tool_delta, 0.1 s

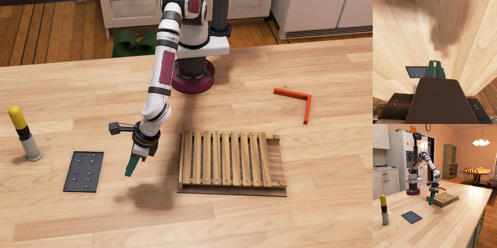R -158 911 661, -36 93 -4, -5 -6 -100, 6. Camera 995, 0 74 68, 100 0 0

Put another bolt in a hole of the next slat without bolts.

R540499480502520499499
